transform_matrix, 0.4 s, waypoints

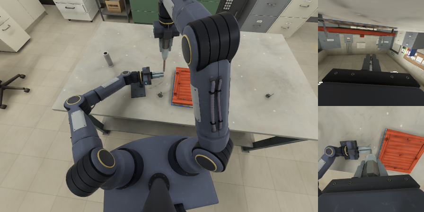R 558 -125 281, 0 1 -100, -2 -100 -1, 34. L 559 -112 93, -2 -100 0, 100 -2 0, 6. Base. Camera 37 -9 691, 45 -7 -89, -16 -99 0
right matrix: 1.000 -0.015 0.002 0.558 -0.015 -1.000 0.006 -0.125 0.002 -0.006 -1.000 0.281; gripper: 0.034
left matrix: 0.000 1.000 -0.024 0.559 -0.001 -0.024 -1.000 -0.112 -1.000 0.000 0.001 0.093; gripper: 0.006
base: 0.000 0.000 0.000

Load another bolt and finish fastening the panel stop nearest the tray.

right matrix: 1.000 -0.016 0.001 0.558 -0.016 -1.000 0.005 -0.142 0.001 -0.005 -1.000 0.287; gripper: 0.001
left matrix: 0.001 1.000 -0.023 0.559 0.000 -0.023 -1.000 -0.112 -1.000 0.001 0.000 0.093; gripper: 0.004
